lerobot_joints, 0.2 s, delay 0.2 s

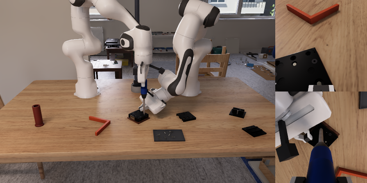R joints 26 5 19 130 1 45 -35, 430 17 222, -3 2 -100, 98 -17 -3, 35. L joints 0 33 33 146 144 51 -12, 377 7 42, 31 -86 -41, -94 -34 0, 0. Camera 1541 -49 631, -92 3 -38, 3 100 0
{"right_j1.pos": 26.1, "right_j2.pos": 5.3, "right_j3.pos": 19.1, "right_j4.pos": 129.9, "right_j5.pos": 0.6, "right_j6.pos": 45.1, "right_j7.pos": -35.2, "right_grip.pos": 43, "left_j1.pos": 0.4, "left_j2.pos": 32.9, "left_j3.pos": 33.1, "left_j4.pos": 145.7, "left_j5.pos": 144.2, "left_j6.pos": 50.8, "left_j7.pos": -11.5, "left_grip.pos": 0}

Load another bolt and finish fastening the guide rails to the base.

{"right_j1.pos": 25.6, "right_j2.pos": 1.5, "right_j3.pos": 19.0, "right_j4.pos": 129.3, "right_j5.pos": 2.0, "right_j6.pos": 49.5, "right_j7.pos": -36.7, "right_grip.pos": 0, "left_j1.pos": 0.3, "left_j2.pos": 32.6, "left_j3.pos": 33.1, "left_j4.pos": 146.0, "left_j5.pos": 144.2, "left_j6.pos": 50.6, "left_j7.pos": -11.3, "left_grip.pos": 0}
